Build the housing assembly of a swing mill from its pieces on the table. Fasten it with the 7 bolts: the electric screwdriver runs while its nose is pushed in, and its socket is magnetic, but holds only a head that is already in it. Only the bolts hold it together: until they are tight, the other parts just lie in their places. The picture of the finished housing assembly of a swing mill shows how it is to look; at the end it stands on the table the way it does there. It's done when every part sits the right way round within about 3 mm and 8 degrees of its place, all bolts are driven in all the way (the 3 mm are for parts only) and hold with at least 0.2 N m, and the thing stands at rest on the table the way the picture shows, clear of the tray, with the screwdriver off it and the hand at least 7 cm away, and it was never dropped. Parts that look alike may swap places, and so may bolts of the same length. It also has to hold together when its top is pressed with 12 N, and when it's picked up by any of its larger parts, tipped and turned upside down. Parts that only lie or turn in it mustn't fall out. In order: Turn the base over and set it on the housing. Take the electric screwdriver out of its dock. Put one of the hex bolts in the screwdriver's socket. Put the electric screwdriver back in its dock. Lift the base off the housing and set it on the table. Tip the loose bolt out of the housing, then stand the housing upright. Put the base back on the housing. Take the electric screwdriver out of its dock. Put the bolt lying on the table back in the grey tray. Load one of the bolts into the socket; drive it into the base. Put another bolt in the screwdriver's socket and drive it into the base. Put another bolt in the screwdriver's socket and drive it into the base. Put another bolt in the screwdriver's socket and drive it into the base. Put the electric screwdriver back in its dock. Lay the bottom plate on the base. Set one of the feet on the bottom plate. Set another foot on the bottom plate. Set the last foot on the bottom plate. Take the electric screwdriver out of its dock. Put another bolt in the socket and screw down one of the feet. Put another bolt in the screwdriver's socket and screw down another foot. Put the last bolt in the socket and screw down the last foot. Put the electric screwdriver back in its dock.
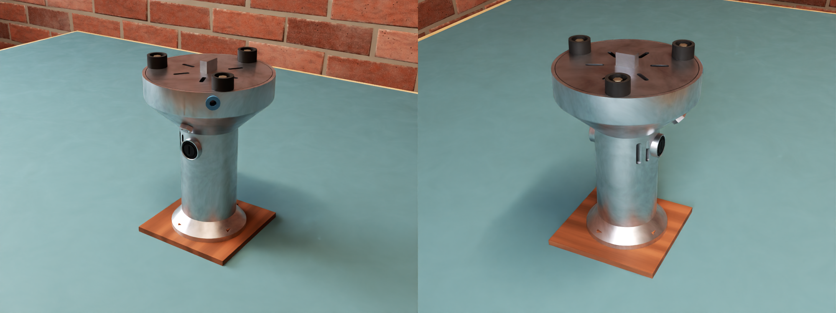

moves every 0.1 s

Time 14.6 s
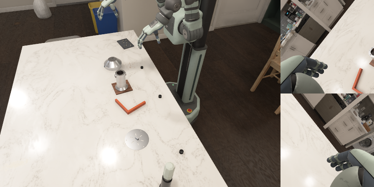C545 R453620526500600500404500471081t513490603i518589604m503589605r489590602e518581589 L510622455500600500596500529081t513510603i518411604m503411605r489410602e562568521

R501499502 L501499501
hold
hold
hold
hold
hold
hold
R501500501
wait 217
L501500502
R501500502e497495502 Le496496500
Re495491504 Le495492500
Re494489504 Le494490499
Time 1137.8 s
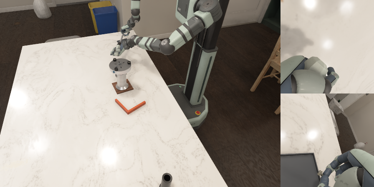C545 R468700624500600506410497544000t515535590i516545591m505538553r492536547e495587613 L444689545400493501507401488000t531448587i517469565m505473562r493477559e539649492

R506461468500482500500
R505462468500481500500
R505464471500482500500
R504467474500484500500
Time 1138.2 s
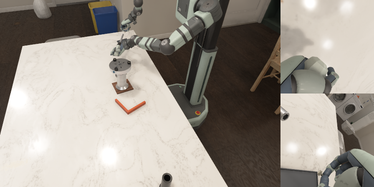C545 R469684611498600506402497518000t515535590i516545591m505538553r492536547e503570611 L444689545400493501507401488000t531448587i517469565m505473562r493477559e539649492

R504471478500487500500
R504476482500489500500 Li500494477
R504481486500491500500
R503486490500493500500
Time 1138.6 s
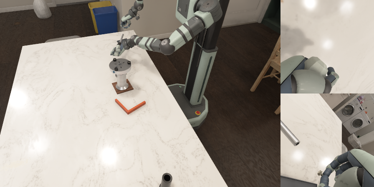C545 R471674603497600506400497502000t515535590i516545591m505538553r492536547e510560612 L445689545400493501507401488000t531448587i517469565m505473562r493477559e539649492

R502490493500496500500
R502495497499498500500
hold
Lm501488483
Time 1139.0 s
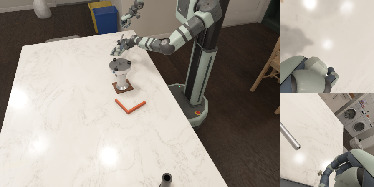C545 R471672602497600505400497499000t515535590i516545591m505538553r492536547e511558614 L444689545400493501507401488000t531448587i517469565m505473562r493477559e539649492

hold
Li499494477
hold
Rt502511494
hold
hold
Li500494477
hold
hold
Lm500489483
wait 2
Li501494477
R501499499
R500501495500502500500
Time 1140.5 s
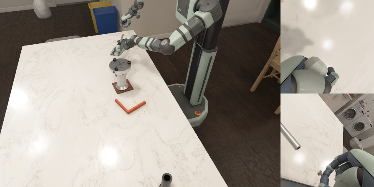C545 R471672602497600505400497499000t515535590i516545591m505538553r492536547e511558614 L444689545400493501507401488000t531448587i517469565m505473562r493477559e539649492

R498503490501503500500
R497505484501505500500
R497506481500506500500
R497507482500505500500 Lr499489483
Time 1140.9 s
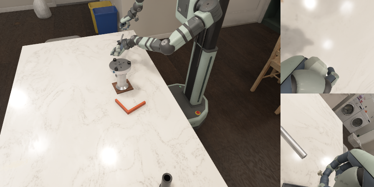C545 R469675596497600506400497506000t515535590i516545591m505538553r492536547e510561604 L444689545400493501507401488000t531448587i517469565m505473562r493477559e539649492

R497507485500503501500
R498504489500502501500 Li500494477
R500502492
R501501496i502489492
